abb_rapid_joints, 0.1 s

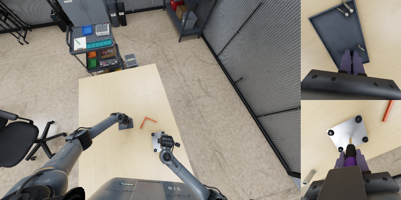R joints -18 15 -49 109 54 -84 -93, 207 -93 203, 0 0 -100, 100 0 0, 29. L joints 25 25 -72 51 -37 -30 -15, 351 233 16, 0 -1 -100, 96 -27 0, 8. Torso joints 708. Base. Camera 216 4 1055, 36 2 -93, 7 -100 0
T_ROB_R: MoveAbsJ [-18.3,14.6,-49.2,109.4,53.9,-84.2,-93.2], vmax, fine, tool0;
T_ROB_R: g_MoveTo 29.4;
T_ROB_L: MoveAbsJ [24.8,24.9,-71.6,51.2,-36.8,-29.6,-15.0], vmax, fine, tool0;
T_ROB_L: g_MoveTo 8.4;
Set_torso [708.0];
Set_base [0.0,0.0,0.0];

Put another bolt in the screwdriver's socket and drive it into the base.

T_ROB_R: MoveAbsJ [-18.2,14.7,-49.2,109.5,54.0,-84.4,-93.2], vmax, fine, tool0;
T_ROB_R: g_MoveTo 0.0;
T_ROB_L: MoveAbsJ [24.2,26.2,-71.6,52.7,-36.6,-29.7,-14.9], vmax, fine, tool0;
T_ROB_L: g_MoveTo 0.0;
Set_base [-0.1,-0.1,0.0];
